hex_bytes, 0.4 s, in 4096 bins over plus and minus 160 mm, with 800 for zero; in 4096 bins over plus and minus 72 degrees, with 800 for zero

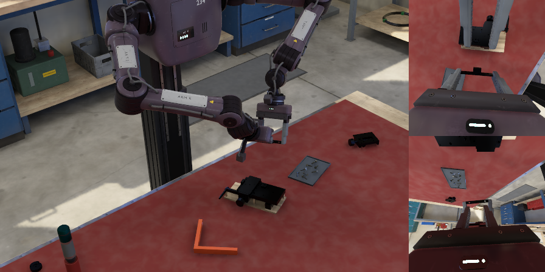R 142 1070 1559, 39 67 63, -89 11 44, 31. L 175 1111 1615, -9 90 -42, -89 11 44, 73. Base. Camera 1263, -3 56 83, 100 5 0

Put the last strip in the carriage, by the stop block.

7EA7F987C800800800B877FA7FB8008008008006CB800800800
